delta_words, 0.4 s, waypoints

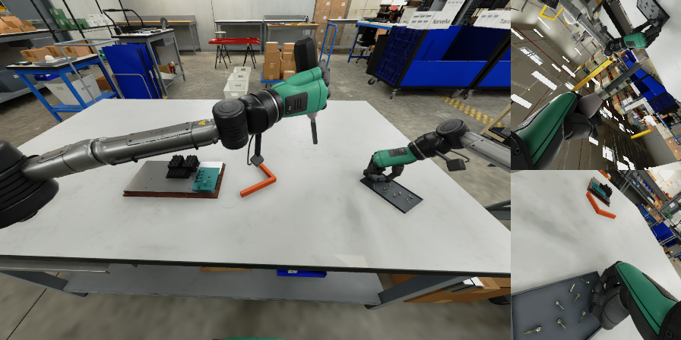R 404 431 394, 1 100 -1, -94 2 34, 0, tips 17 39 106, 19 52 107, 7 44 68, -10 41 61, -21 40 55. L 122 122 402, 31 -9 95, -94 13 32, 0, tips 16 -62 116, 22 -47 118, 5 -32 116, -10 -38 76, -22 -36 73. Base. Head 2 29. Camera 430, 0 69 72, 100 1 0

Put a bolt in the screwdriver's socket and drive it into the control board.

R right 12 up 4 near 3 cw 2t500502499i500499500m500500501r500500499l500500500 L up 1 tipaway 0 open 1t509488493i497511494m500501500r500498490l501497486 B500500500
